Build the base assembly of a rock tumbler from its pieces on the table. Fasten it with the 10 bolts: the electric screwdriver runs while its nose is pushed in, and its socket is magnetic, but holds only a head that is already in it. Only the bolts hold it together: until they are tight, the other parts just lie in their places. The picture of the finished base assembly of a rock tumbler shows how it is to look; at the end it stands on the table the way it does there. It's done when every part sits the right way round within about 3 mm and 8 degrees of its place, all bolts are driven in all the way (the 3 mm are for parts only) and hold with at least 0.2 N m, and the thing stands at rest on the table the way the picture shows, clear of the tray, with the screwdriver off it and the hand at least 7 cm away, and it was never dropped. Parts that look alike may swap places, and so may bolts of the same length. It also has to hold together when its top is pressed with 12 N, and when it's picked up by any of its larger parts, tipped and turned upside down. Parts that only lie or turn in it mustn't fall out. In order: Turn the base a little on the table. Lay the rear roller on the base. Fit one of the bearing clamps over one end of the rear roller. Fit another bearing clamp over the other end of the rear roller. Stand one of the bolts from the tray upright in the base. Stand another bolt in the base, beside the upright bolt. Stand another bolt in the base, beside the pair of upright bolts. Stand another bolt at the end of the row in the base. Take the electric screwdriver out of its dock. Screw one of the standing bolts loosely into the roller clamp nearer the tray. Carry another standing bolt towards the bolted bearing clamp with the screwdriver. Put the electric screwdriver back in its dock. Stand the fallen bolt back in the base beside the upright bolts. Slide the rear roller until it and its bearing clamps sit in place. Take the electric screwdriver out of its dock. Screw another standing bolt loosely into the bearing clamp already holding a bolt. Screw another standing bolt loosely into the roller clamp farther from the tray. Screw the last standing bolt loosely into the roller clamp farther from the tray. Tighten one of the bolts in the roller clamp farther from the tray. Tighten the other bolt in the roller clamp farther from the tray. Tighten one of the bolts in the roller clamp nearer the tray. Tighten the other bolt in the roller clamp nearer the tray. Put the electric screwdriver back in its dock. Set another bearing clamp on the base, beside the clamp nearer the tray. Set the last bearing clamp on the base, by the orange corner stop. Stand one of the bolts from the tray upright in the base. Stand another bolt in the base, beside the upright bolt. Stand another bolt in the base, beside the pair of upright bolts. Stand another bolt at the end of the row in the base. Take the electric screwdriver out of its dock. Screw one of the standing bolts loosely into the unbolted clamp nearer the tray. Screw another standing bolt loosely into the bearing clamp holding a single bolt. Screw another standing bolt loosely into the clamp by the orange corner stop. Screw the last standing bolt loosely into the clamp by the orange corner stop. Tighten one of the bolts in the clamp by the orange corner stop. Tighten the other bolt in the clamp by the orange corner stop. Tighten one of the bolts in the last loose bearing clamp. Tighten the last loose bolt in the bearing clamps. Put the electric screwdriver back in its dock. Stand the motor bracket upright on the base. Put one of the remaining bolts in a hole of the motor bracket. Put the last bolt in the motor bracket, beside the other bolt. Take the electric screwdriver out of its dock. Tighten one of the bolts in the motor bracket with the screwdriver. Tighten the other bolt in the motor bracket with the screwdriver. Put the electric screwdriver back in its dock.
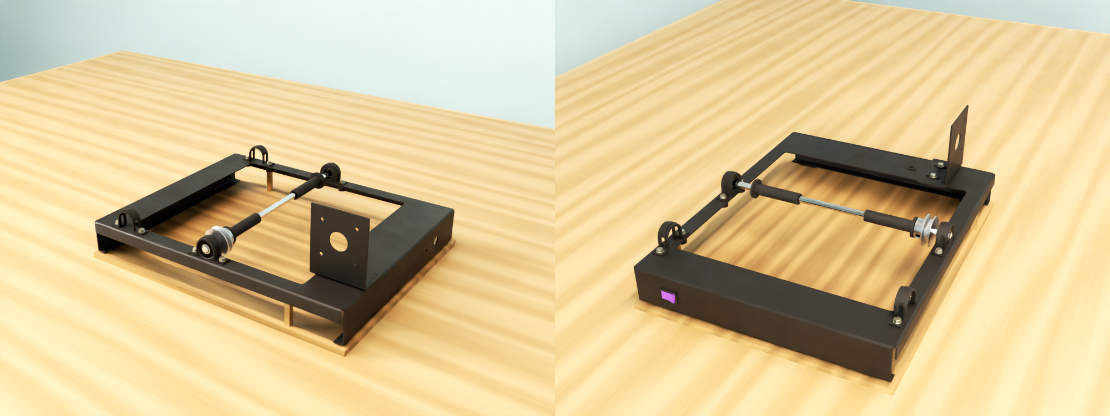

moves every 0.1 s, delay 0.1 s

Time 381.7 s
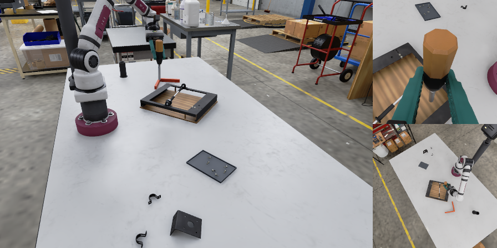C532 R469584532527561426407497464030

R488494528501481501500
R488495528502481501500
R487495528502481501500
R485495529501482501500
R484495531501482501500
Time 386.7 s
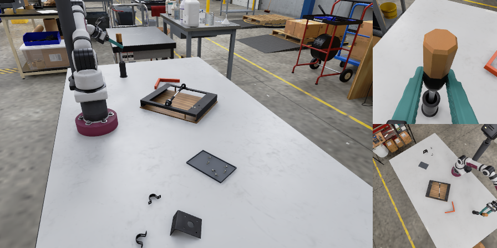C532 R402597632568557546555500417030

R499525500
R500522500
R500519500
R500515500
R499510500
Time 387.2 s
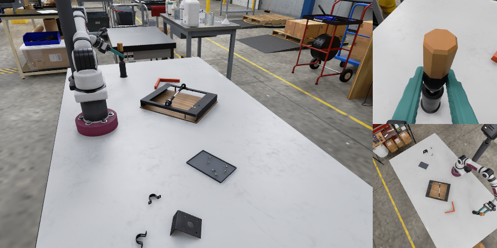C532 R402612632568557546556500417030

R500507499
hold
R500501500
hold
hold
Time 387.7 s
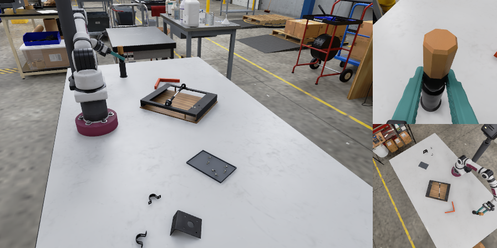C532 R402616632568557546556500417030

hold
hold
hold
R500500500500500500520
hold
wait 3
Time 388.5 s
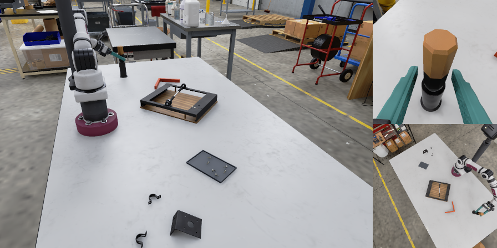C532 R402616632568557546556500417050

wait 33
R500496500
R499487500
R499477500
R500468501
R501462501
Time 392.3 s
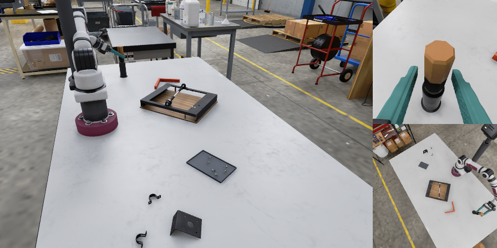C532 R402612632568557546556500417050

R503458500501501500500
R507461498502504502500
R513473496505507505500
R518485496508510508465
R521493495509513509500
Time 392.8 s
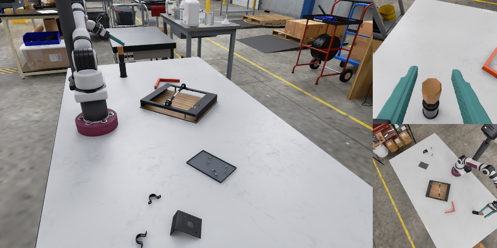C532 R405592631568559544551506414050

R522496495509514509500
R523498495509514509500
R524499494509514510500
R523500493509514509500
R522499493510514509500
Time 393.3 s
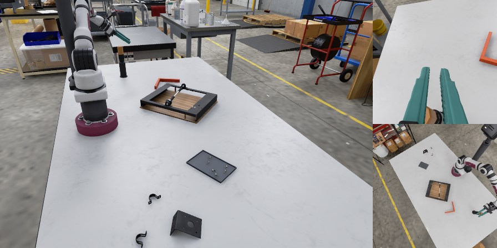C532 R417589629567564538526528408015

R523499492510514509500
R523499492509514508500
R523500491509515508500
R522501490509515508500
R521501490509515508500
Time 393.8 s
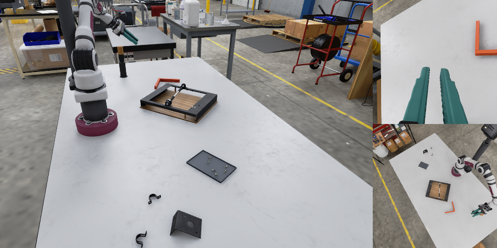C532 R429589625566568533496546411015

R520501491509515508500
R520502490508515508500
R520502490508515508500
R519502489509515507500
R519503489509515507500
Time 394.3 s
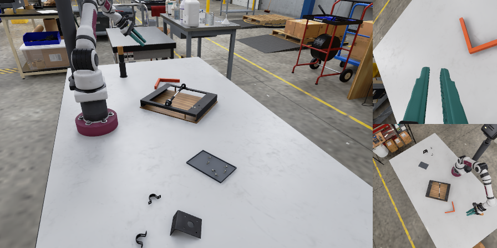C532 R440590619563573526466557425015

R519504489508516507500
R519503489508516507500
R518504489508516507500
R517505488509516506500
R516505487508516506500
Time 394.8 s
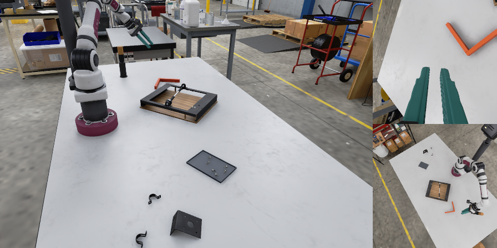C532 R450592614560577521439561449015

R516504487508516506500
R516505487508516506500
R515505486508516506500
R515504486508516506500
R515504486508517506500
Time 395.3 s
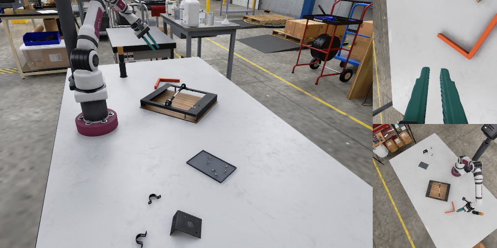C532 R459594607556581516422559479015

R515505487507517505500
R514506487507516505500
R513506486507516505500
R513505486508517505500
R513505486507517505500
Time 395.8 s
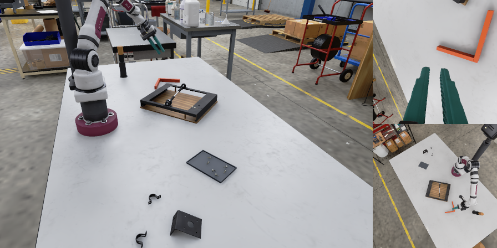C532 R466597599552585511415551512015

R513505485507517505500
R512505484507517505500
R511506484507517504500
R511506484507518504500
R511506484507518504500
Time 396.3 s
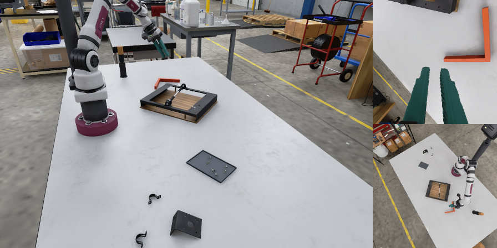C532 R473600591547588508420539545015

R511505484506517504500
R511505485506517504500
R511506485507517504500
R511506484507518504500
R510506484506518504500
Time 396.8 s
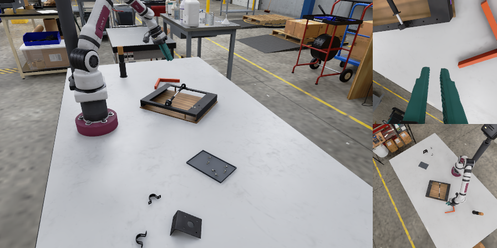C532 R479603583542590504437526573015

R509506485506517503500
R508506484506518503500
R507506484506518504500
R507506484506518503500
R507506485506518503500
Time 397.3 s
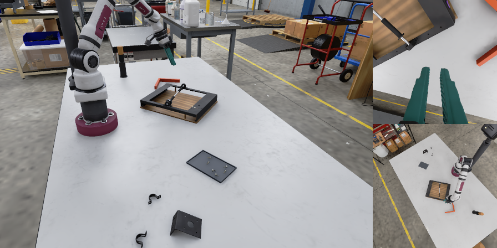C532 R484606575537593502463513592015

R508506485505518503500
R508506485505518503500
R507506484505518503500
R507505484505518503500
R506505486505518503500
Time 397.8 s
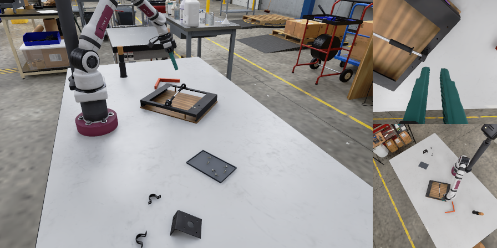C532 R488610567532595500495501600015

R505505487505518503500
R504506486505518502500
R505506484505518502500
R505506484505518503500
R504506484504518503500
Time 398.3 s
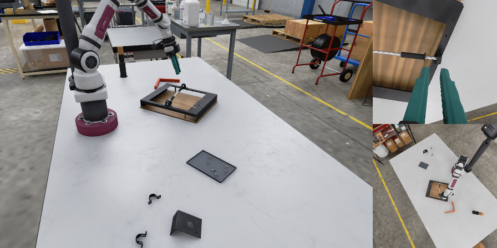C532 R490613559528596499528492596015

R504507484504518502500
R504507485504518502500
R503507484504519503500
R502507484504519503500
R503506485504519502500
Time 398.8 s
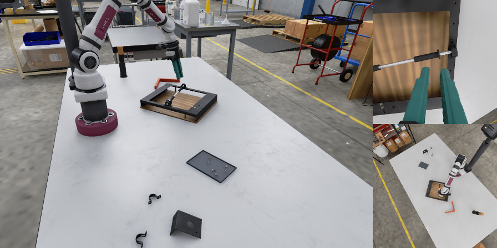C532 R493616550522597499559487580015

R502507485504518502500
R501508484503518502500
R501508485503518502500
R500507485503519503500
R500507485503519503500
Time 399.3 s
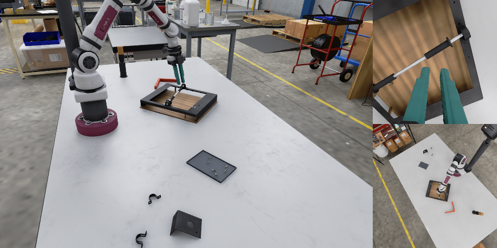C532 R494620542518598499583486554015

R501507485503518502500
R501506487502516501500
R501503492501509501500
hold
R500500500
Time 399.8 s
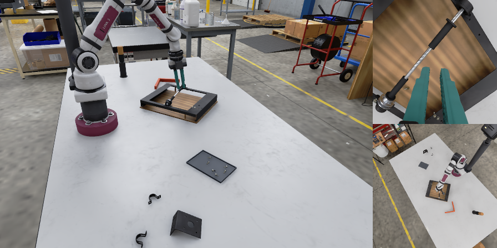C532 R494623536514599499595487527015

hold
hold
R500501499500501500500
R499503494501508501500
R499506487502515502500
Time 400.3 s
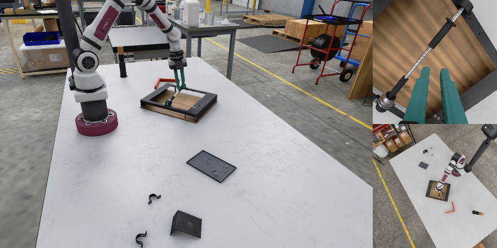C532 R494624535514599499595487527015

R499508484502518502500
R498509483502519502500
R498508484502519503500
R498508485502519503500
R498508486502519502500
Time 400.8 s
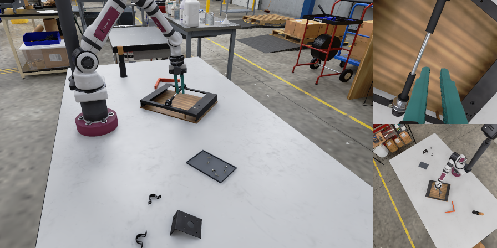C532 R493628528509600499599491495015

R498509486501518502500
R496509486501519503500
R496509486501519503500
R496509486501519502500
R496509486501518502500
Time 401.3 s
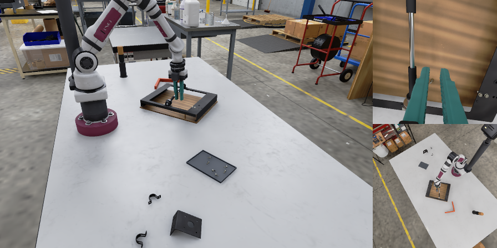C532 R492632520504600500592496461015

R495508486501517503500
R495507487500515503500
R497504492500510501500
hold
hold
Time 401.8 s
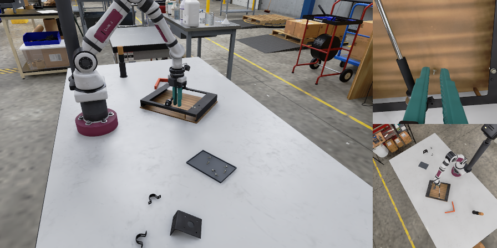C532 R489636514500600500577500437015

hold
hold
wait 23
R500501500500500500497
R500506500500501500507
R500510500500502501500
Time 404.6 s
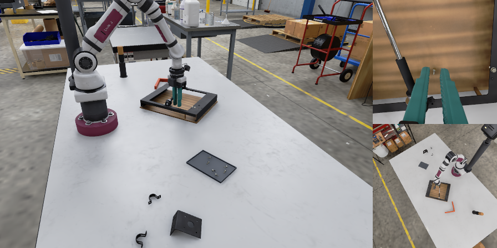C532 R489636514501600500577500436013

R500510500500503501500
R500509499
R500507500
R500506500
R500505500
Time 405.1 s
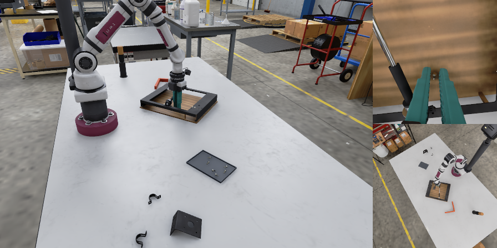C532 R489641514499600500575501434012

R501504500500501500500
hold
R500500500
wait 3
R500500500500500500497
hold
